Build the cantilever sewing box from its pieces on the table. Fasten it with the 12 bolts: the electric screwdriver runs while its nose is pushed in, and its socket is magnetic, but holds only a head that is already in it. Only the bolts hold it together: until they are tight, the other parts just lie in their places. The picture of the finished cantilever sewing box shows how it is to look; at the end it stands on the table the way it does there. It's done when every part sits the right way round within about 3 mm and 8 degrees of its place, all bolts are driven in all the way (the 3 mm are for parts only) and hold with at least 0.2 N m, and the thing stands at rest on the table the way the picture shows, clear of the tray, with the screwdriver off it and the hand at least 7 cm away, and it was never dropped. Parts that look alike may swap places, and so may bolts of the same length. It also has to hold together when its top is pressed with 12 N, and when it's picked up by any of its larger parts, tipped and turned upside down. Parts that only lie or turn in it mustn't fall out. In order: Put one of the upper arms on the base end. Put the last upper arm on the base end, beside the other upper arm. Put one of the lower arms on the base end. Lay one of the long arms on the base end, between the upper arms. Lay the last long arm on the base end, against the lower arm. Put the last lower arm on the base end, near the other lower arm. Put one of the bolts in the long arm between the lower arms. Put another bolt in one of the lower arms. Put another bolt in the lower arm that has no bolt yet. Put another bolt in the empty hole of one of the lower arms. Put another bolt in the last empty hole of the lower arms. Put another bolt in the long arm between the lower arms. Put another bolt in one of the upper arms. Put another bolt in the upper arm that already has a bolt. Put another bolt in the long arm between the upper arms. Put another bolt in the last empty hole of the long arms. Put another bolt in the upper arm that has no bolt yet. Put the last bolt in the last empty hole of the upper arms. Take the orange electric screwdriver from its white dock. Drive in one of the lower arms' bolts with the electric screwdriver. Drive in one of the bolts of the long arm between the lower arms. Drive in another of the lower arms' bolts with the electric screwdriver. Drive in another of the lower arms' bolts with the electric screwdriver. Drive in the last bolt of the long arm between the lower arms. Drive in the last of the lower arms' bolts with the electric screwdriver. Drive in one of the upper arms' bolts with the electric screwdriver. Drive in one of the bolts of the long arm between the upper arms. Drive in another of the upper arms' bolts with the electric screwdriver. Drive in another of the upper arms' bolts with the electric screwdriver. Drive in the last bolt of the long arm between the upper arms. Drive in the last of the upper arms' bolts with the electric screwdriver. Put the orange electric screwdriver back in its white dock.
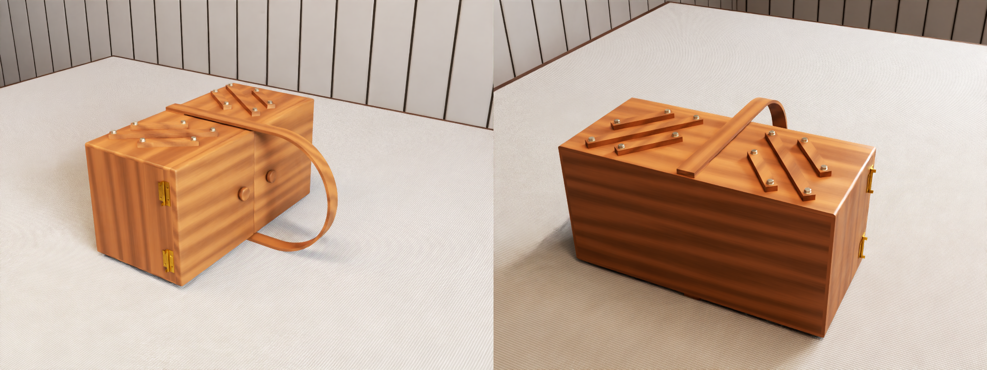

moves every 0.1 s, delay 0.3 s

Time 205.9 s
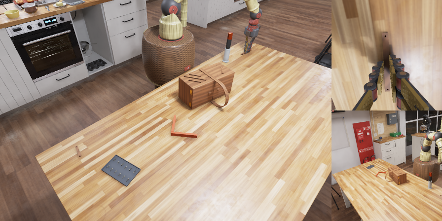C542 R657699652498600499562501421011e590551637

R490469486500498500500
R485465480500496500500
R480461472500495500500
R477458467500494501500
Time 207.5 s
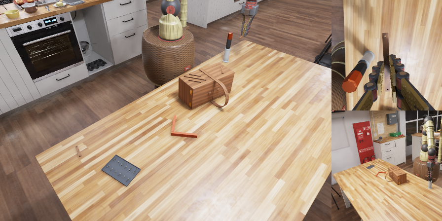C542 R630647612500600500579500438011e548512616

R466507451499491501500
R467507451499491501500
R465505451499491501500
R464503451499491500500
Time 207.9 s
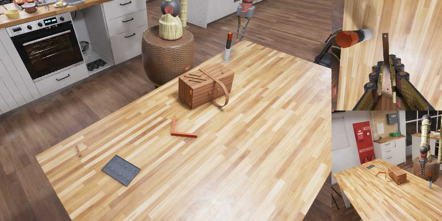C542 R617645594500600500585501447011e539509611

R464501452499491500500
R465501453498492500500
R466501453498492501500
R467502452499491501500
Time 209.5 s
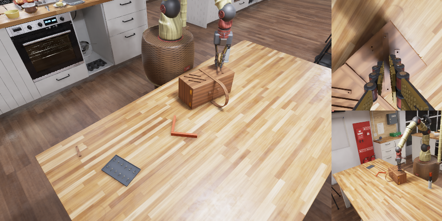C542 R572657526499600500599501487011e529513584

hold
hold
hold
hold
hold
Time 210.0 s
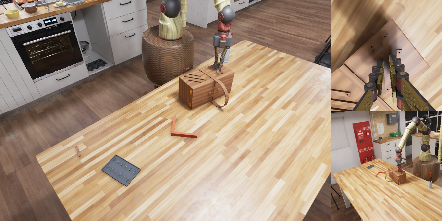C542 R572658526499600499599501487011e530513584

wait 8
R499501501
R499504501
R499505501
R499504500
R499502501
R498501501
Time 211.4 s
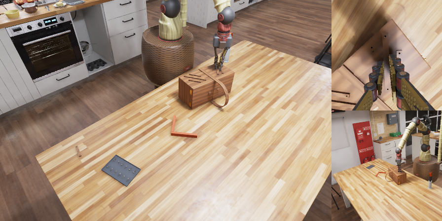C542 R572660526499600500599501487011e530513583

R498501501
hold
R498502501
hold
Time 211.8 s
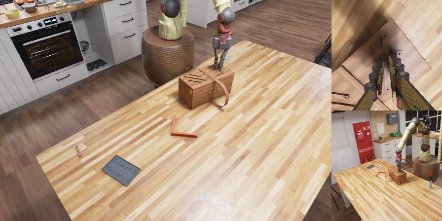C542 R572661526500600499599500487011e531514583

R498503501
hold
R499499500500500500500
R498499501
hold
R498499501
hold
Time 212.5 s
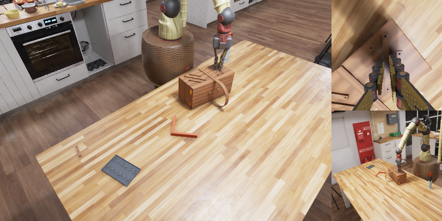C542 R572661526499600499599500487011e531514583

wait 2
R499498501
R498497501
R498496501
R498496500
R498497500501500500500
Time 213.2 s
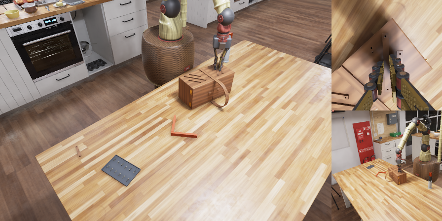C542 R572661526499600499599500487011e531514583

hold
hold
hold
hold
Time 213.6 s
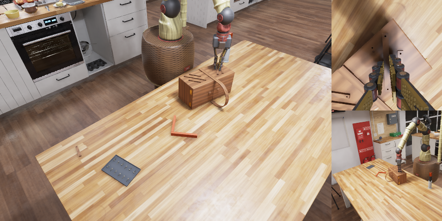C542 R571660526499600499599500487011e530513583

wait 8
R499499500
R499501501
hold
R499501501
R499500501
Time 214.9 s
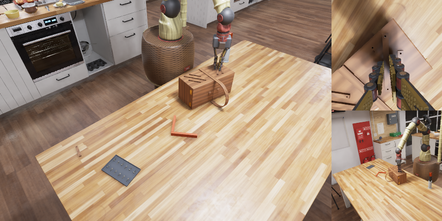C542 R571660526499600500599501487011e530514583

R499501501
hold
R499501501
hold
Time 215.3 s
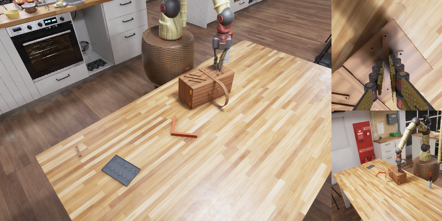C542 R572661526499600500599500487011e531514583

R499501501500500500500
hold
hold
hold
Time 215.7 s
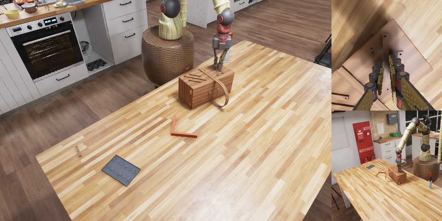C542 R572661526499600499599501487011e531514582

hold
hold
R499500501500500500514
R499500501500500500508
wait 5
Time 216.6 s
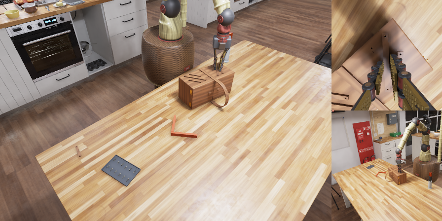C542 R572661526499600499599501487019e531514582

hold
R499500500500500500504
hold
hold
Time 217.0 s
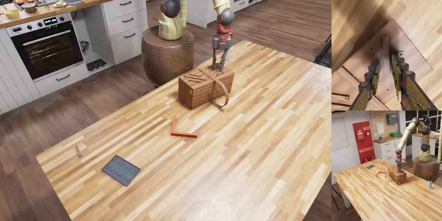C542 R572661526499600499599501487024e531514582

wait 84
R499497500
R499492501
R499485501
R499477501
